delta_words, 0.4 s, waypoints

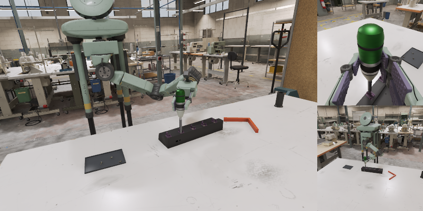R 75 248 679, -36 31 -88, -93 -1 37, 37. Base. Camera 429, -2 34 94, 100 6 0

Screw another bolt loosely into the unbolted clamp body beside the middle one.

R down 6 near 1 tipaway 0 close 16 B500500500
